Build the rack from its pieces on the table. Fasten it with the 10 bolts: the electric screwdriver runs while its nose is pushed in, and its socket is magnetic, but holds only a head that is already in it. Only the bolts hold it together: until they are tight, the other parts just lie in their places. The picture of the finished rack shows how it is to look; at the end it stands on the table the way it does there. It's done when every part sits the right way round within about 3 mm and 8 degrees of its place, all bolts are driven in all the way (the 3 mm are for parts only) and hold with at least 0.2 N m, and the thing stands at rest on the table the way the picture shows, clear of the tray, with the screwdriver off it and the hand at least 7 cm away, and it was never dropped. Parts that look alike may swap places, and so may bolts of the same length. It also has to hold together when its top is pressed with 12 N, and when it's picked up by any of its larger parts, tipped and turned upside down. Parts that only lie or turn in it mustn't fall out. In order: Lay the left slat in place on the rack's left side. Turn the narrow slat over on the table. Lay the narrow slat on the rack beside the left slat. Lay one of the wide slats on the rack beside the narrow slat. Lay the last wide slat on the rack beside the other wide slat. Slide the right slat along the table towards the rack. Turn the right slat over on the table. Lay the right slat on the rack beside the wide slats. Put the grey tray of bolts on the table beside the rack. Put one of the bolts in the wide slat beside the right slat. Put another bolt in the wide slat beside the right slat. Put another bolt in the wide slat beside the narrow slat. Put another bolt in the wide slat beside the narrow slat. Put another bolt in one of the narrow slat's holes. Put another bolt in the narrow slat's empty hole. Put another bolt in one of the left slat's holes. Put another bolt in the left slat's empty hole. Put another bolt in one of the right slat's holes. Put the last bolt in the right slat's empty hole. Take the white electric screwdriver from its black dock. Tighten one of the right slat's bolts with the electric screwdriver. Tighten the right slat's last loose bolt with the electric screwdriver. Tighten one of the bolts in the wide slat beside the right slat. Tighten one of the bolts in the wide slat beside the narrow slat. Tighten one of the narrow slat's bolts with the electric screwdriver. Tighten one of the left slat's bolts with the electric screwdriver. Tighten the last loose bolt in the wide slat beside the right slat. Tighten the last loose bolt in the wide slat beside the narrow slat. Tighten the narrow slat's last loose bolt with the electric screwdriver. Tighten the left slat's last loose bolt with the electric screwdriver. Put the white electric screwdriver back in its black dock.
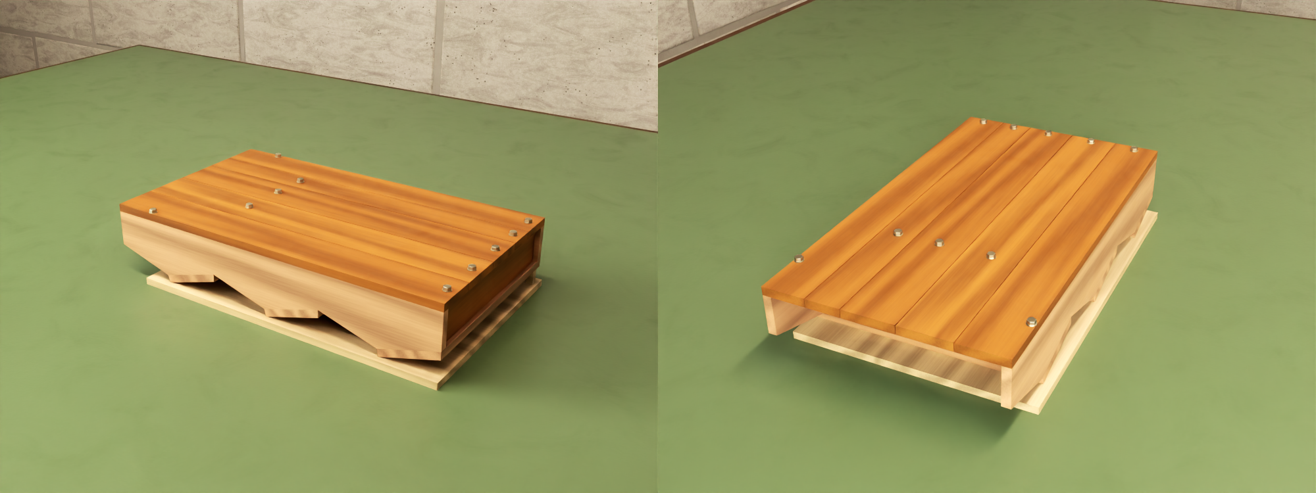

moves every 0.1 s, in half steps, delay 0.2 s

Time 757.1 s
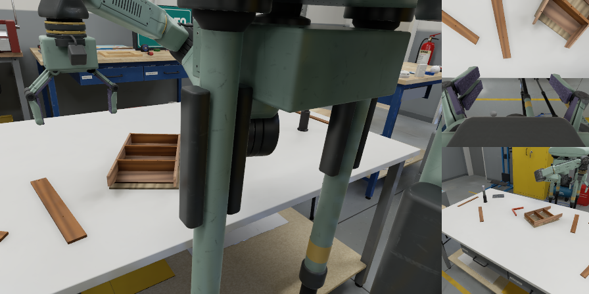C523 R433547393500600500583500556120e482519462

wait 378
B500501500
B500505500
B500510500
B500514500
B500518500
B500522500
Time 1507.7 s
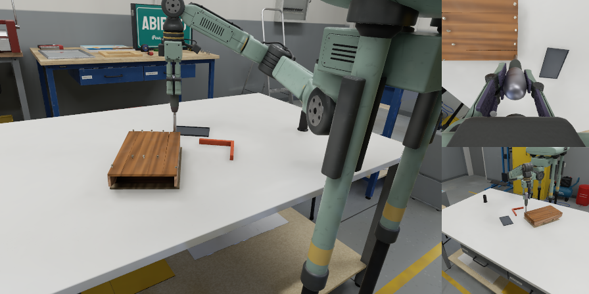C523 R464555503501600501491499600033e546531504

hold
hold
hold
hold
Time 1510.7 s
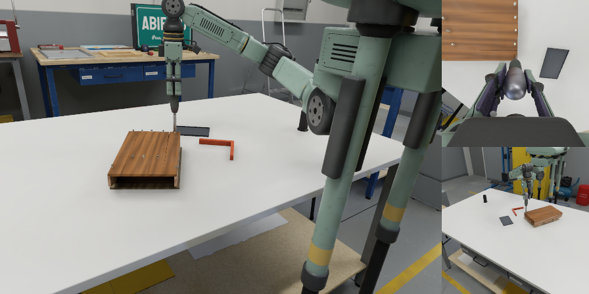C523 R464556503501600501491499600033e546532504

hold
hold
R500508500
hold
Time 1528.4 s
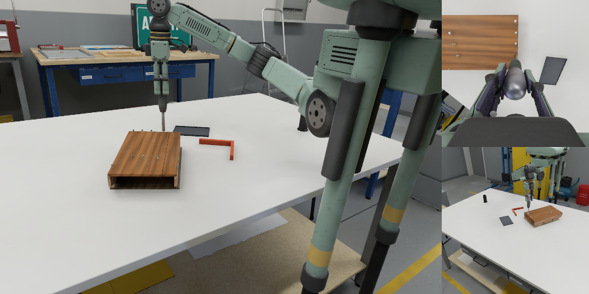C523 R454556502501600500491500600033e536532501

R500504500
R500500502
R498498502
hold
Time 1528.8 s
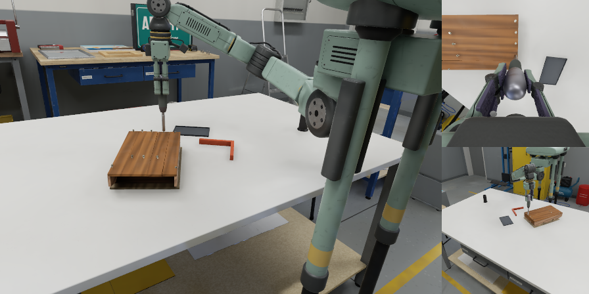C523 R454555502501600500491500600033e536532501

hold
hold
hold
hold
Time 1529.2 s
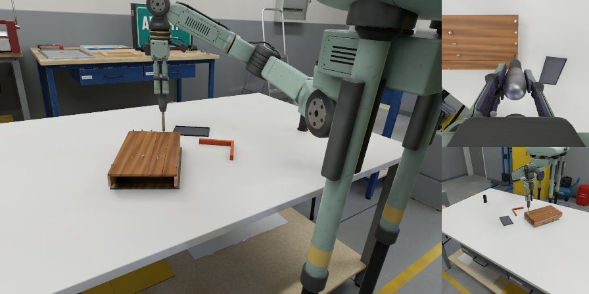C523 R454555502501600500491500600033e535531501

hold
hold
hold
hold
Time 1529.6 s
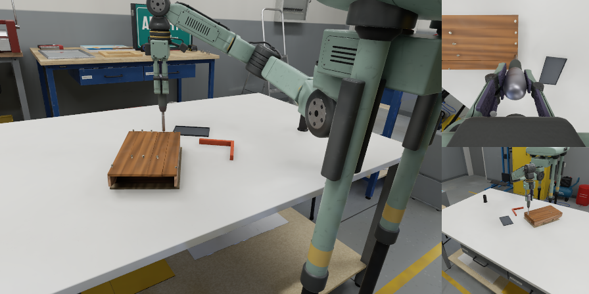C523 R454555502501600500491501600033e535531501

hold
hold
hold
hold
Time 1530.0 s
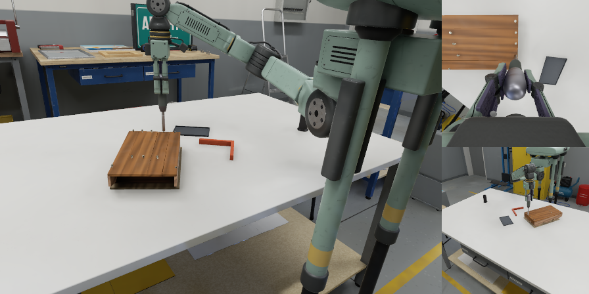C523 R454555502501600500491501600033e535531501

hold
hold
hold
hold
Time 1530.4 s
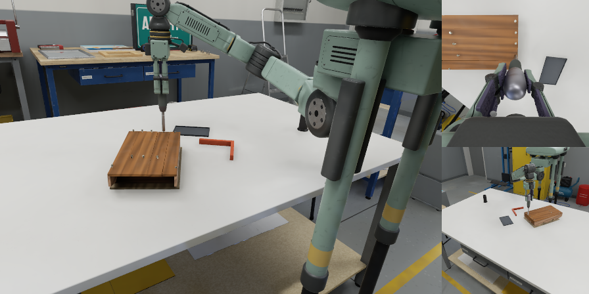C523 R454555502501600500491501600033e535531501

hold
hold
hold
hold
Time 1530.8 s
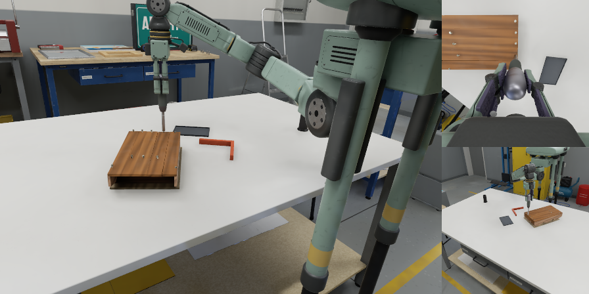C523 R454555502501600500491501600033e535531501

hold
hold
hold
hold
